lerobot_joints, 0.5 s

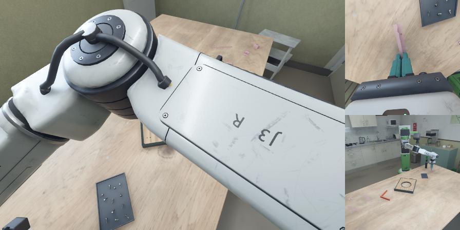R joints -18 93 -113 91 -87 67 117, 550 430 91, 0 0 -100, -16 -99 0, 6. Torso joints 394. Base. Head -25 52. Camera 510 163 548, 56 -26 -79, -42 -91 0
{"j1.pos": -18.4, "j2.pos": 93.0, "j3.pos": -112.6, "j4.pos": 90.8, "j5.pos": -87.2, "j6.pos": 67.3, "j7.pos": 117.3, "grip.pos": 7, "t1.pos": 393.7, "forward.pos": 0.0, "left.pos": 0.0, "turn_left.pos": 0.0, "pan.pos": -25.1, "tilt.pos": 52.0}

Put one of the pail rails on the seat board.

{"j1.pos": -1.7, "j2.pos": 94.3, "j3.pos": -113.5, "j4.pos": 94.8, "j5.pos": -87.3, "j6.pos": 66.5, "j7.pos": 61.4, "grip.pos": 6, "t1.pos": 393.7, "forward.pos": 0.0, "left.pos": 0.0, "turn_left.pos": 0.0, "pan.pos": -25.0, "tilt.pos": 52.0}
